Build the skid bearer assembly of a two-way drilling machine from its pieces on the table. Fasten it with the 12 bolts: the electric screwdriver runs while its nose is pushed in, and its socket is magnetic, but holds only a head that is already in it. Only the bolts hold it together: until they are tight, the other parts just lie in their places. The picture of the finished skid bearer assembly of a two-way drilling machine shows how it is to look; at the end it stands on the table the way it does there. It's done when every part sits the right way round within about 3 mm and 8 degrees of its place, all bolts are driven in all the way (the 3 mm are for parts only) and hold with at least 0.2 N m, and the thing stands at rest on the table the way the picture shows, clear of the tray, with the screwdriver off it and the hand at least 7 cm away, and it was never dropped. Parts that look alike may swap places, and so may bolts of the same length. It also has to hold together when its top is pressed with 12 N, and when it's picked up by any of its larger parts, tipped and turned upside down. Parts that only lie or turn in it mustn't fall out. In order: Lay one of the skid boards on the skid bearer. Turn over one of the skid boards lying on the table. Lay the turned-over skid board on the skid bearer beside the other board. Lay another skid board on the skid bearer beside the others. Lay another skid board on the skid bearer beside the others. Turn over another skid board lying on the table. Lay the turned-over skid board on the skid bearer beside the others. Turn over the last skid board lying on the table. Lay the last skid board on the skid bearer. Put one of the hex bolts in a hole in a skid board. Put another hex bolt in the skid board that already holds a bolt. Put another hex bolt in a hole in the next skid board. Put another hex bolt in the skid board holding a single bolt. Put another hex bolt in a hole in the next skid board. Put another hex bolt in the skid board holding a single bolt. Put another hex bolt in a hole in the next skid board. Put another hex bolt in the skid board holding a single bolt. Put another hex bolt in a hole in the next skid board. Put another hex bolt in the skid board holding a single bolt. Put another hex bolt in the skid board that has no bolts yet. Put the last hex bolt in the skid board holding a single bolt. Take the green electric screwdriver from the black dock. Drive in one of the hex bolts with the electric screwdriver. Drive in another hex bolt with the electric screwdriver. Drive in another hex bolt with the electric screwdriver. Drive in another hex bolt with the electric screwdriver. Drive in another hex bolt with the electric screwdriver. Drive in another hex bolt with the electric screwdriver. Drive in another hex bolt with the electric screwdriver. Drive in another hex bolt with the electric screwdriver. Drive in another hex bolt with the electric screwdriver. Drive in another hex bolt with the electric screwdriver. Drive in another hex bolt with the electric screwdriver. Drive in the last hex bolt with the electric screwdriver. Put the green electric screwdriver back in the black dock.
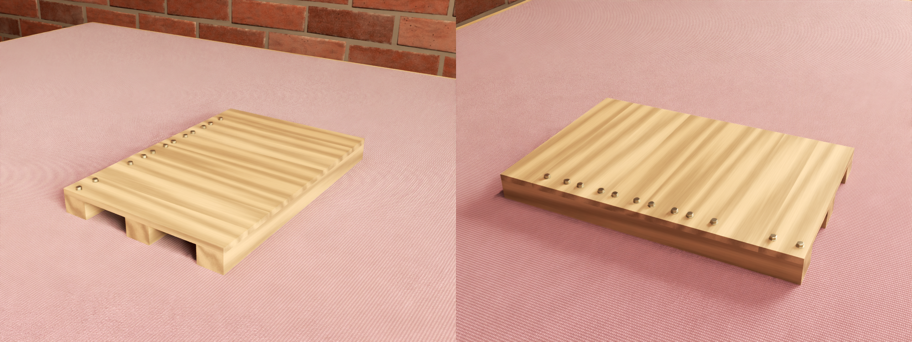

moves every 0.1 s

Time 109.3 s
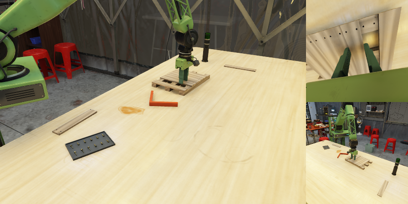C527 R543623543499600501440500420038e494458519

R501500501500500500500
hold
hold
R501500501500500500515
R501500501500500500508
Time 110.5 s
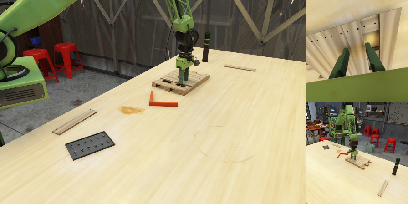C527 R544622544499600500440500420046e493457519

R500493500
R500490500
R499492500
hold
R500500500
hold
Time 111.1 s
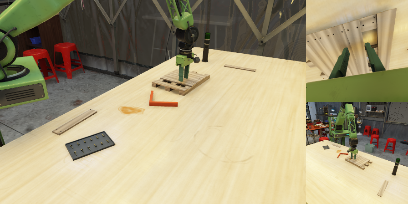C527 R543619544499600500440499420046e492455518

hold
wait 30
R501497500
R503487500500502500500
R504480501500506501500
R506484503499516504500
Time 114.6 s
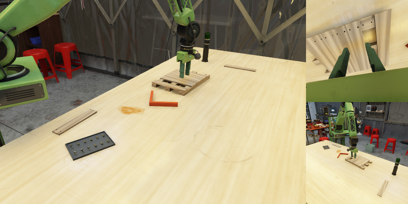C527 R545613544498600500435499424046e490452517

R508494504498526506500
R510499504498530507500
R511498504498530507500
R512499505497530508500
R511501506496530508500
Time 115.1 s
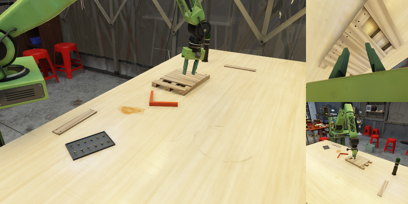C527 R551612546484599500406485470046e495457516

R511500506495530508500
R511498505495530508500
R511499505495530508500
R511498505494529508500
R511498505493529508500
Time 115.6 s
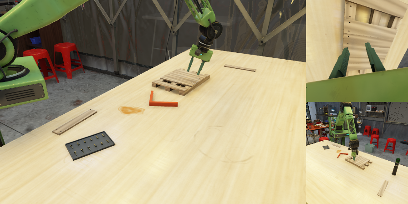C527 R556611548471596502406472521046e501466515

R511499505493529509500
R512499506492528509500
R512499506492528510500
R512499506491528510500
R511498505490528510500
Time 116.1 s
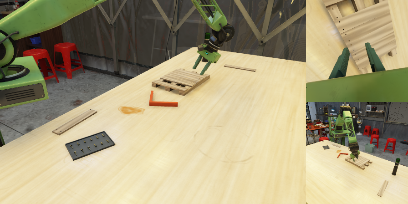C527 R562610551456589507441465573046e507478514

R512498507489527510500
R512499507489527511500
R513499506489526512500
R513498506488526512500
R513498507486525512500
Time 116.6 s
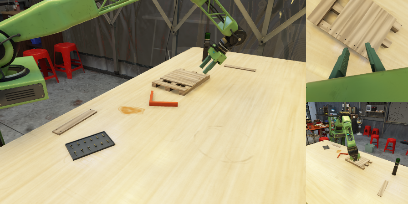C527 R569609554442581513490478597046e514492513

R513498507486525512500
R514499507485524513500
R513498506487521512500
R507500504492512507500
hold
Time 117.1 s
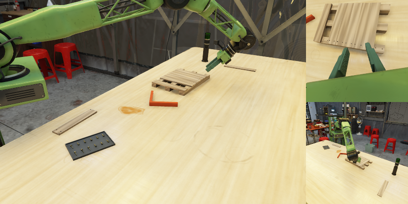C527 R574608557433573517525501597046e520509512

hold
hold
hold
B503502499
B508504497
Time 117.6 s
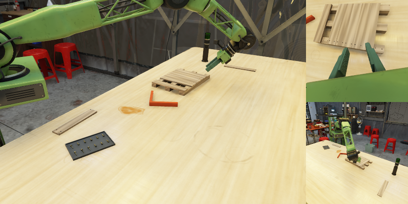C527 R574608557434573517525500597046e520509512

B516508495
B523512493
B530516491
B536519489
B541522487
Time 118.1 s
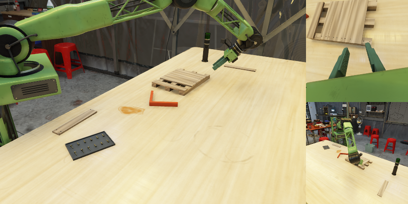C527 R587608564434573519528500596046e530509520

B546526486
B551529484
B555532483
B557534482
B559536481
